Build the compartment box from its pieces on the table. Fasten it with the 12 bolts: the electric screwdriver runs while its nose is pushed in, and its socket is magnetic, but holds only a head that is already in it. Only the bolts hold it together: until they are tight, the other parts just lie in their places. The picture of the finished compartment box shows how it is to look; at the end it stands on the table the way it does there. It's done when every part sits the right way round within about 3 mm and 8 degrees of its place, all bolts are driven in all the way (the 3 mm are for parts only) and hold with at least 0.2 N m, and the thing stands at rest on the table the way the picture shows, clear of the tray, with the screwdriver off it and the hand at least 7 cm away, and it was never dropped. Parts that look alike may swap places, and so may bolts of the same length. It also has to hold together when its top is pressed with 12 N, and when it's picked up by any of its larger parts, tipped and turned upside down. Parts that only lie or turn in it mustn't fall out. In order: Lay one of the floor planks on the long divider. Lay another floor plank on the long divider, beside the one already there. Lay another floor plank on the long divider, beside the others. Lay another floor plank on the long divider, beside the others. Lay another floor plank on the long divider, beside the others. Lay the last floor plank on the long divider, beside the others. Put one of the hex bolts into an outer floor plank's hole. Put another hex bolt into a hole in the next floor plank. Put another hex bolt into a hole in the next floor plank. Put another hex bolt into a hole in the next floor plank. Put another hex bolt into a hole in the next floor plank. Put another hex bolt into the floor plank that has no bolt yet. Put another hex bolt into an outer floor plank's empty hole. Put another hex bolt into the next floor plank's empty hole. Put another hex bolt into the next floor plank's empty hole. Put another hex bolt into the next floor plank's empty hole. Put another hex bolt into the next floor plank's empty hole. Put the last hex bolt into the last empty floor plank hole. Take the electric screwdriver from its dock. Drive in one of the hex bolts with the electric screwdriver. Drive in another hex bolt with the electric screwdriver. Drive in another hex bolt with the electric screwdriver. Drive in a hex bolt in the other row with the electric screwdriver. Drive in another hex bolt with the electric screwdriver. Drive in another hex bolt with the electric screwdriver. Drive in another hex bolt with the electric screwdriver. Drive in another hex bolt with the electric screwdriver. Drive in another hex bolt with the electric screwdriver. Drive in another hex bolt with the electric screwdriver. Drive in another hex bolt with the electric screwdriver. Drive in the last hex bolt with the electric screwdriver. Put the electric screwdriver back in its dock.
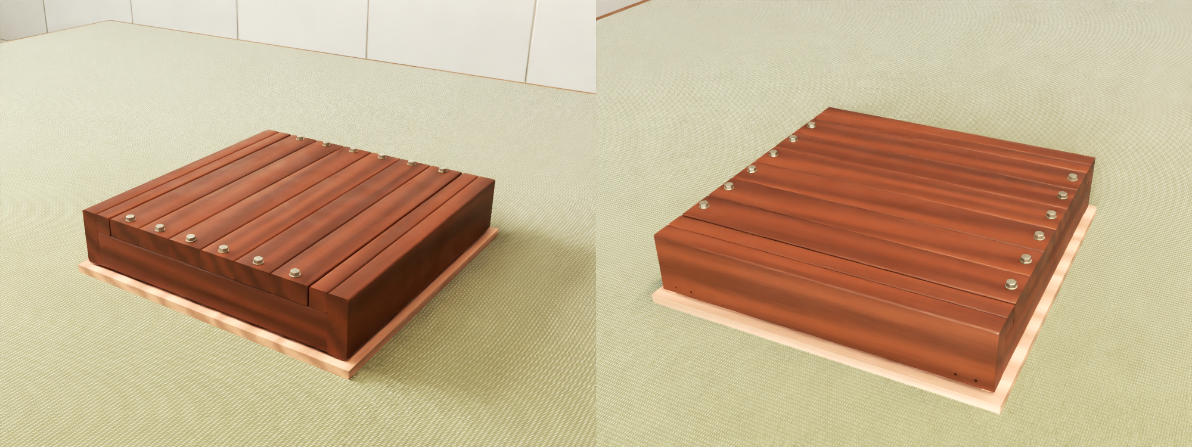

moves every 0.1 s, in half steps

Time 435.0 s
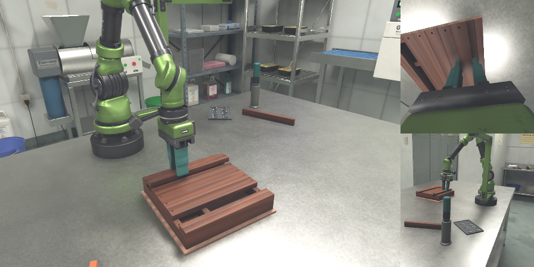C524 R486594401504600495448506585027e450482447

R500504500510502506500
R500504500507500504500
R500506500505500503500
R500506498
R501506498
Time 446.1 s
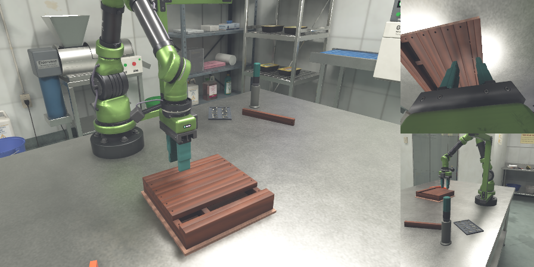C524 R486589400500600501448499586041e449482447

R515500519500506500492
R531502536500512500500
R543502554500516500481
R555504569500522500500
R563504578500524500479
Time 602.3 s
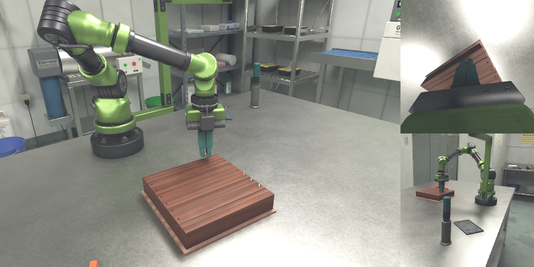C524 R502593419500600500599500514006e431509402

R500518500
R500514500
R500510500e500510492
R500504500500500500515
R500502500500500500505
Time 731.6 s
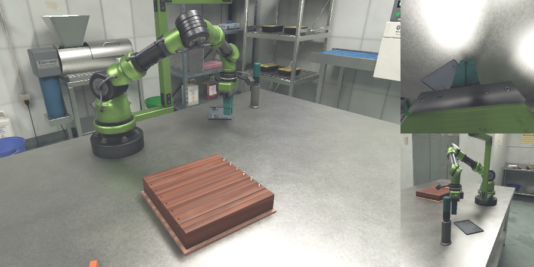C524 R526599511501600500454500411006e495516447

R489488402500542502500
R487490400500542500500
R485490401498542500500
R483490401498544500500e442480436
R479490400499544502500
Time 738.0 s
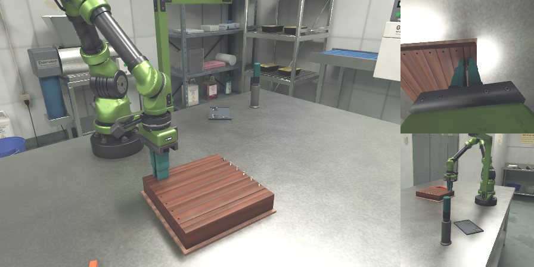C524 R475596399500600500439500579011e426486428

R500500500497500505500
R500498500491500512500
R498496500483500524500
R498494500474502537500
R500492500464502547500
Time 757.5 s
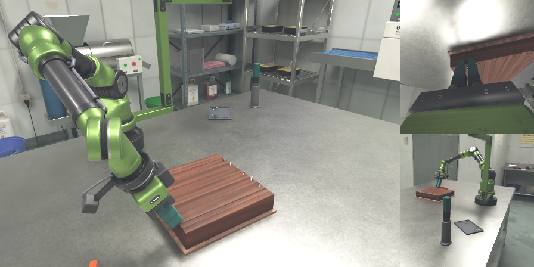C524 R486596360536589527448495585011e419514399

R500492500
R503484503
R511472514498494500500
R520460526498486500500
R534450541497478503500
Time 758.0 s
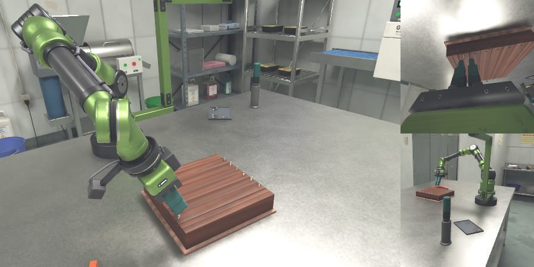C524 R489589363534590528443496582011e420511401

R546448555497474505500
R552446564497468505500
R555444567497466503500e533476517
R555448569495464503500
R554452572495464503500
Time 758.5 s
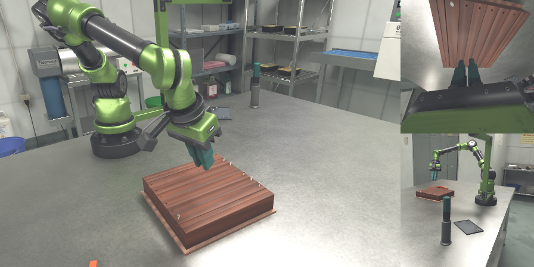C524 R503575381521592533421497561011e429503406

R551460578495464503500
R550468583495462503500
R549474585495462503500
R545476588494462501500
R542480591494460501500
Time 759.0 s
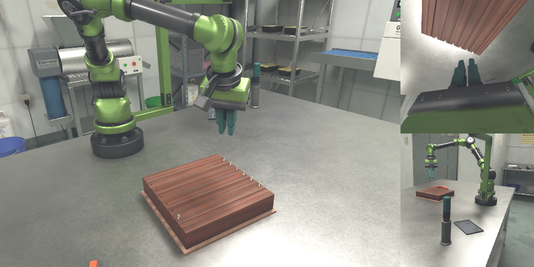C524 R516567403507594532405497531011e440498413

R540484593494460501500
R534488595494460499500
R529492596494460499500
R527494598494460499500e533494519
R525496599494460499500
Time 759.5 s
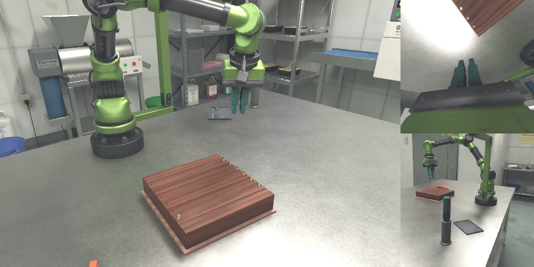C524 R524564429496596527400497494011e449495419

R519500600493460497500
R517502601493460497500
R513504602493460497500
R509508601493460497500
R505512600495460495500
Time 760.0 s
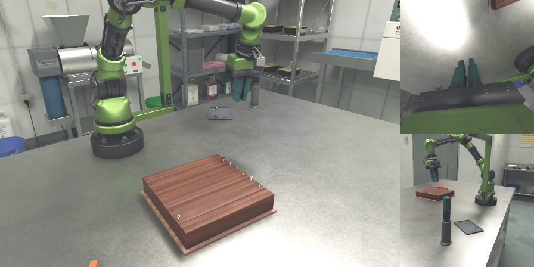C524 R528566456489598518409498458011e459494426

R501514600495460495500
R496516599495460495500
R495518600495460495500e539508526
R490522597497460495500
R485526596497458495500
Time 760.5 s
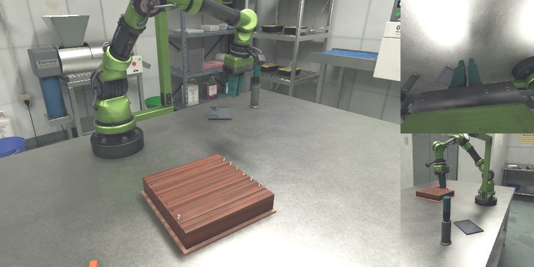C524 R526571482489599509431499427011e469495434

R481530595496458493500
R479532595496460493500
R477536594498462492500
R474542590499462494500
R471548585499462494500
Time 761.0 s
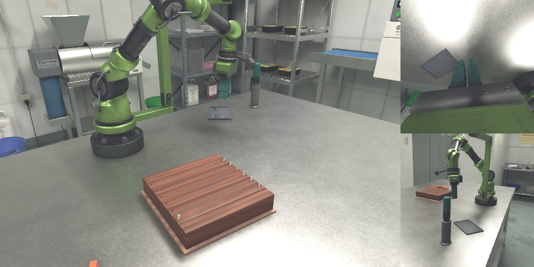C524 R520581507493600502462499407011e480498445

R467554580499464494500e541526542
R467560578501464494500
R466562576501464494500
R467558569501468494500
R471552560501472494500
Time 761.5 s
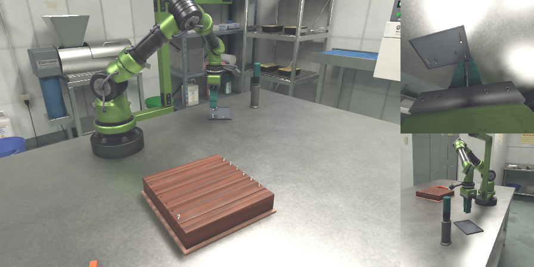C524 R511596527498600500493500400011e490505458

R480540546501478496500
R486526530501484496500
R493512516501492498500
hold
hold
hold
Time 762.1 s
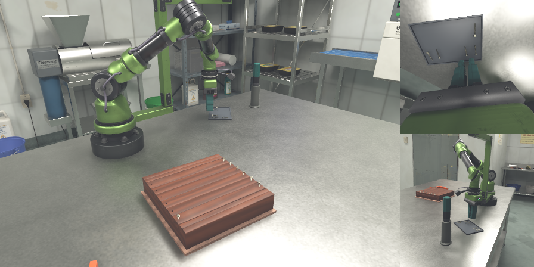C524 R509601532500600500503500400011e493509465

R500500500
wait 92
R502502500
R506504501
R512508499
R520514499
R525518500
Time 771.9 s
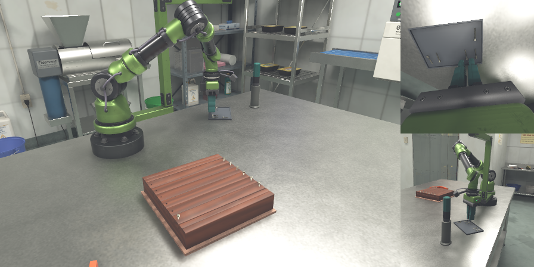C524 R511603532500600500503500400011e494510465

R522518499
R516518498
R510516500
R504512501
R502508500
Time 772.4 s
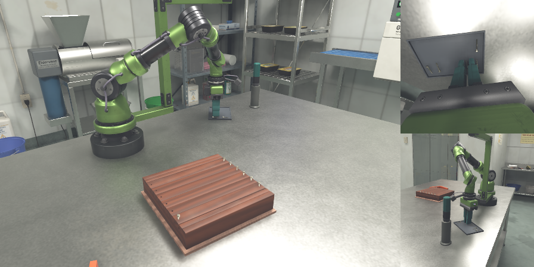C524 R515607532500600500503500400011e496514466

R500504500
hold
hold
R500500500500500500489
hold
hold
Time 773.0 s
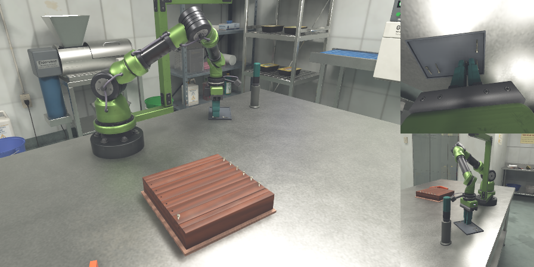C524 R515608532500600500503500400007e496514466

hold
hold
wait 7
R500496500
R500490500e501500494
R504480491500502500500
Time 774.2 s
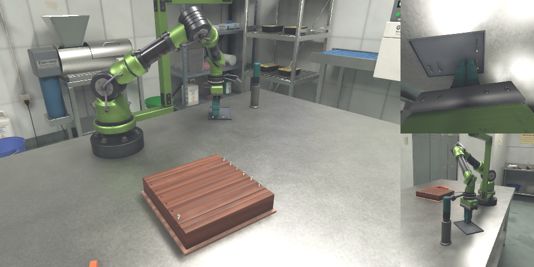C524 R515607532500600500503500400006e496514466

R509474477500508500500
R515470459500516500500
R523470441498524500500
R532472425498530500500
R537476411500536500500
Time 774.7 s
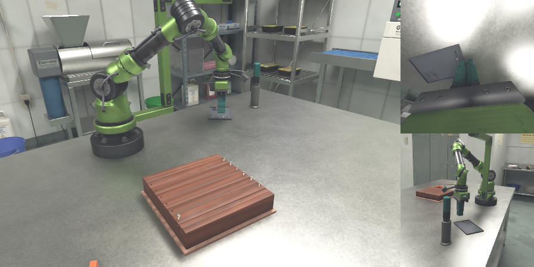C524 R521599517500600500483500401006e492508456

R535480405500538500500
R533480402500538500500e469484439
R528482401500538500500
R523486398498538500500
R517488395498538500500
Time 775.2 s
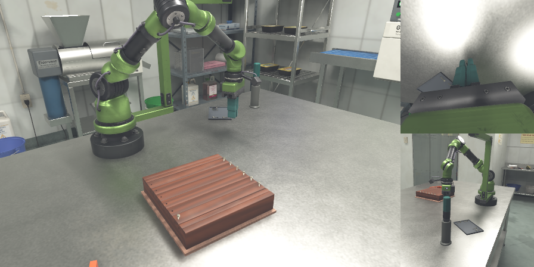C524 R529594491500600500450500414006e483503441

R515488396500538500500
R513486396500536500500
R507488398498536500500e460490460
R501490399498538500500
R497492398500538500500
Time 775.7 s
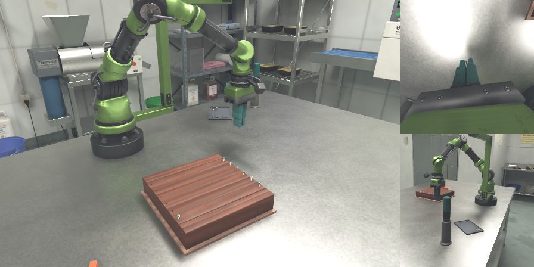C524 R531591464500600500423500436006e471499429

R492492397500538500500
R490494396500538500500
R488494396500536500500
R482494397498536500500
R476496399498538500500
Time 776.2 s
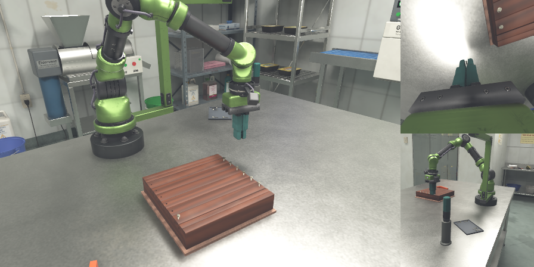C524 R527589436500600500406500466006e460497423

R472496400500538500500
R468498399500538502500e462500476
R465500401500538502500
R461502404500538500500
R457502405498538500500
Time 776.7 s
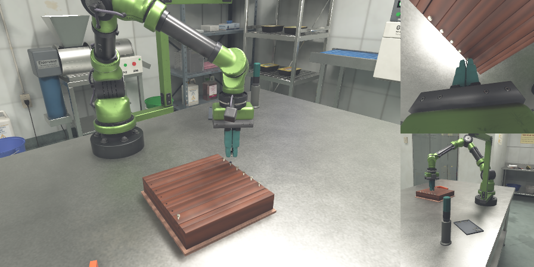C524 R518589410500600500400500501006e450496417

R452504409498538500500
R448506409500538500500
R449506415500536500500
R454506427500532500500
R464504443498526500500e478508487
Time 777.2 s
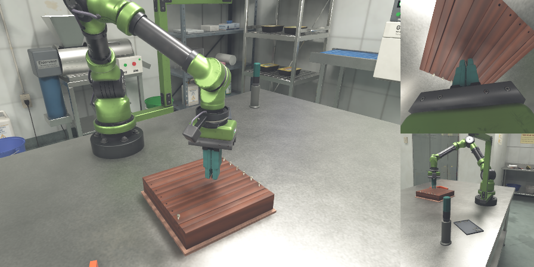C524 R505591388500600500406500533006e442497414

R474504459498518500500
R486502476500510500500
hold
hold
hold
hold
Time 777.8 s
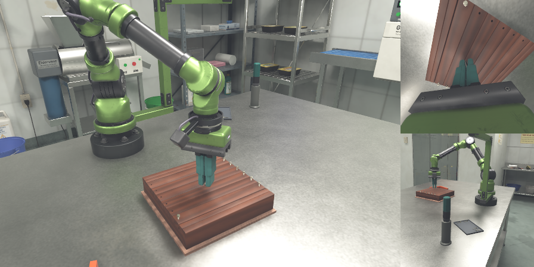C524 R502591384500600500408500539006e439498412

hold
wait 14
R500504500
R500510500
R498516500
R498518500
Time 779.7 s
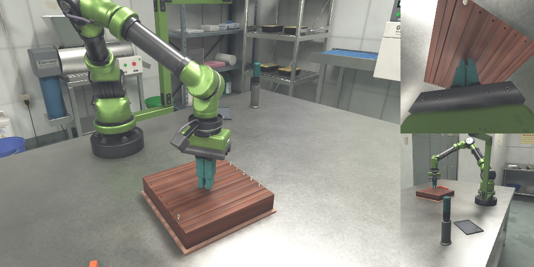C524 R502593384500600500408500539006e440498412

R500518500
R500516500
R498510500
R500506500500500500514
R500502500500500500505
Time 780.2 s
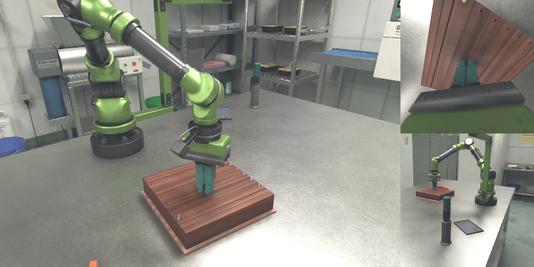C524 R502596384500600500408500539006e440500411

hold
hold
R500500500
hold
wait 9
R500500500498500500500
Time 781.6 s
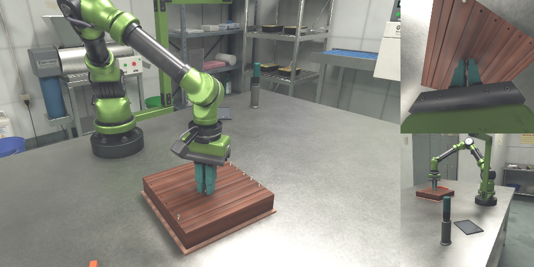C524 R502596384500600500408500539011e440500411

R500498500491500504500
R500496500479502509500
R500494500463502517500
R498494500450500524500
R500492500438500527500
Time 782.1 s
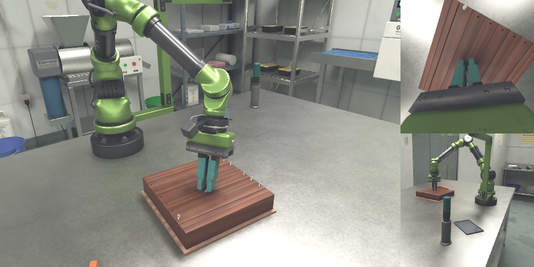C524 R502595384486594470408499539011e449495419

R500490502435502528500
R503490503435502528500
R503494503437502527500e587528531
R503496503448500522500
R502498501463500517500
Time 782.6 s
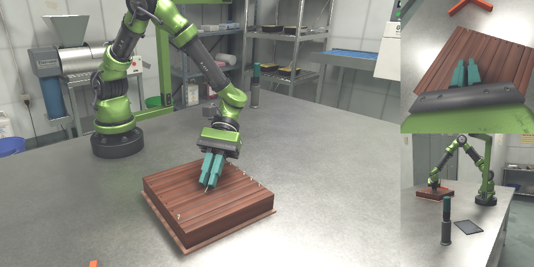C524 R502593384468561427409500540011e470498430

R500500502478500509500
R500502502491500504489
R500502500
hold
R500502500500500500500
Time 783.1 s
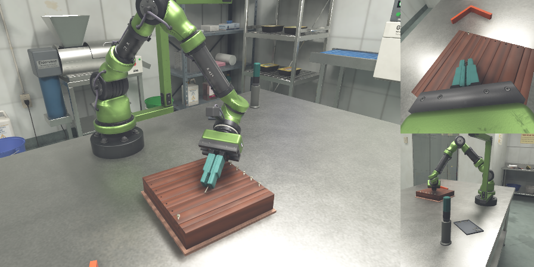C524 R503594385466554423409500541006e475501431

hold
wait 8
R500498500
R500494500
R498486499503502497500
R493478496511506493500
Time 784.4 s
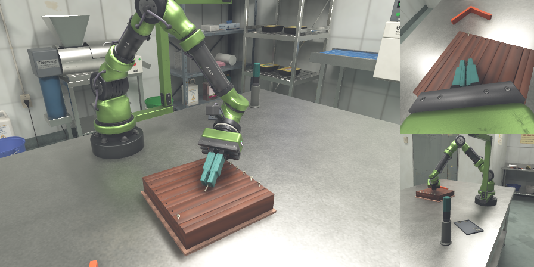C524 R502592384466555424409500541006e474499432

R485474489522510489500
R477476481535516482500
R470482476545522473500
R463490474554528467500
R463494472559530462500
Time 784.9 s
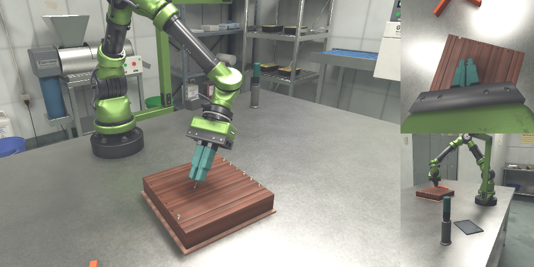C524 R496587380469583453417501556006e456491428

R464494469559530455500e408498458
R466494469557530452500
R467498471554530450500
R470500470549528447500
R472502469545528448500
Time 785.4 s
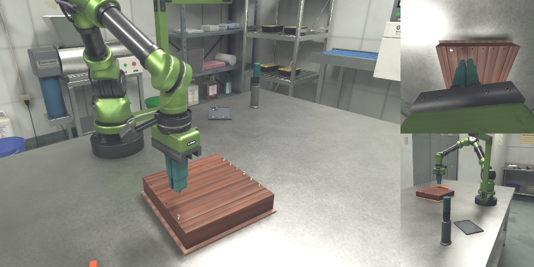C524 R487586372505600505435499576006e433494416

R477506471541526454500
R482510477530520462500
R488512484520514473500
R492512492511508485500e483518488
R497510497
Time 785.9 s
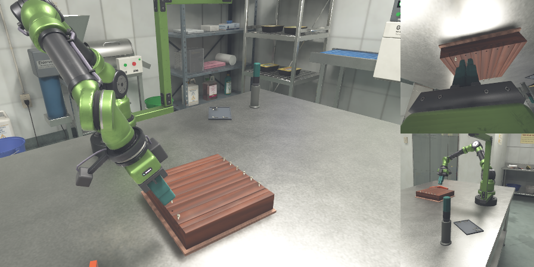C524 R483588366537589526448497586006e418504407

hold
hold
hold
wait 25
R500502500
R500506498
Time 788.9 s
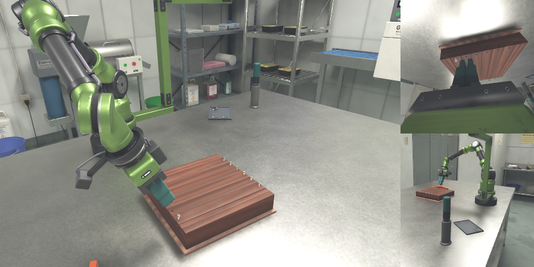C524 R483589366537589526448497586006e419504407

R500512498
R500516498
R500516500
R500510500
R500506500
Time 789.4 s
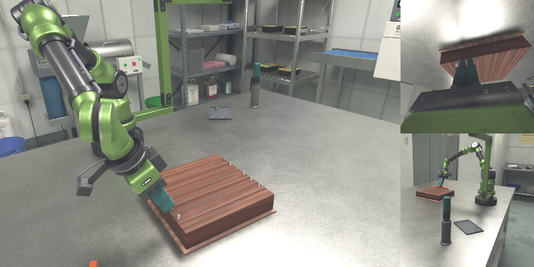C524 R483592366537589526448497586006e419505406

R500506500
hold
R500504500
hold
hold
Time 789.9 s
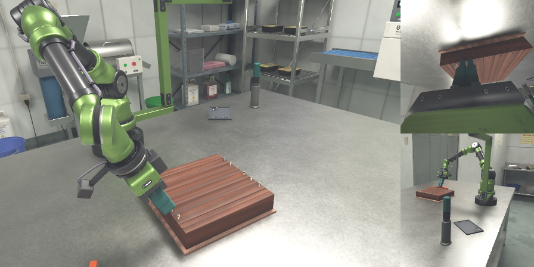C524 R483593366537589526448497586006e419506405

hold
hold
hold
hold
R500502500
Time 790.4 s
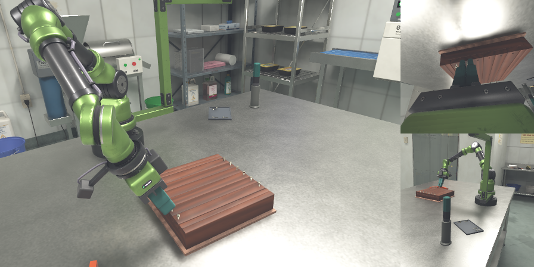C524 R483593366537589526448497586006e419506405

R500504500
R500506500
R500508500
R500508500
R500508500
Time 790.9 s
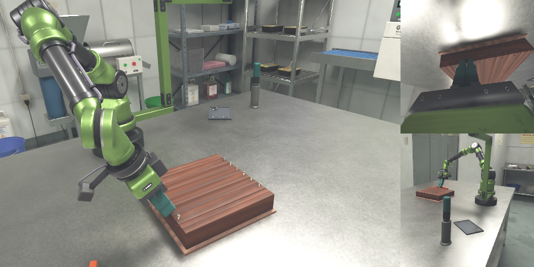C524 R483595366537589526448497586006e419506405

R500506500
R500504500500500500515
R500502498500500500505
hold
hold
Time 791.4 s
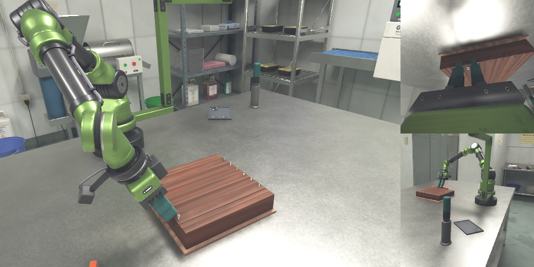C524 R483596366537589526448497586021e419507404

hold
hold
hold
hold
hold
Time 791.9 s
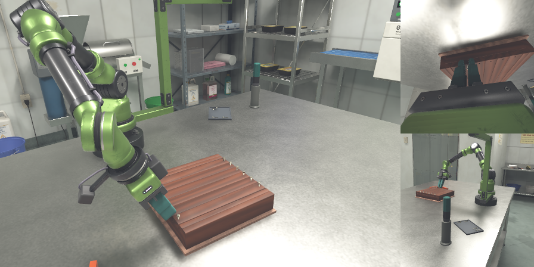C524 R483596365537589526448497586011e419507404

hold
hold
hold
hold
hold
